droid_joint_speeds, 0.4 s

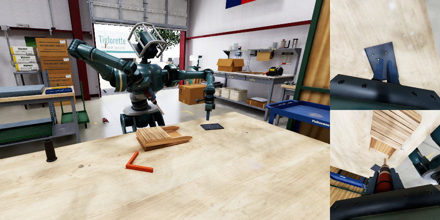R joints -31 134 39 124 -30 44 -86, 357 -99 275, 0 58 -82, -82 -47 -33, 30. L joints 99 80 -116 121 -98 74 -92, 354 354 67, 0 0 -100, -73 68 0, 11. Torso joints 339. Base. Camera 1267 -503 512, -84 46 -30, 48 88 1

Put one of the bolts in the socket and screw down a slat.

[0.03, 0.02, -0.02, -0.01, 0.05, 0.00, -0.03, 1.00, -0.06, -0.07, -0.12, -0.07, -0.07, -0.16, -0.01, 0.90, -0.006, 0.000, 0.000, 0.000]
